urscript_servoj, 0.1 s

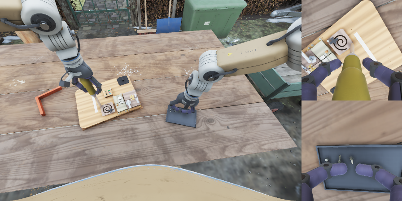R joints 95 13 -129 92 -45 2 -84, 395 -147 17, 3 11 -99, -30 -95 -11, 12, tips 0 -15 130, 0 14 130. L joints 110 27 -118 93 -71 16 54, 421 253 155, -3 0 -100, 18 98 0, 34, tips 0 26 146, 0 -25 147. Torso joints 491. Base. Head 0 57. Camera 93 0 587, 54 0 -84, 0 -100 0
servoj([1.6573, 0.2311, -2.2542, 1.6021, -0.7812, 0.0307, -1.4713]) # right
rq_move(231) # right
set_thumb([0.000, -0.015, 0.130]) # right
set_index([0.000, 0.014, 0.130]) # right
servoj([1.9172, 0.4776, -2.0528, 1.6277, -1.2385, 0.2836, 0.9380]) # left
rq_move(185) # left
set_thumb([0.000, 0.026, 0.146]) # left
set_index([0.000, -0.025, 0.147]) # left
set_torso([0.491])
set_base([0.000, 0.000, 0.0000])
set_head([-0.0012, 0.9943])

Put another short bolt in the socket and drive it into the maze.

servoj([1.9150, 0.4825, -2.0523, 1.6362, -1.2334, 0.2714, 0.9427]) # left
rq_move(177) # left
set_thumb([0.000, 0.027, 0.146]) # left
set_index([0.000, -0.027, 0.147]) # left
set_base([0.000, 0.000, -0.0001])
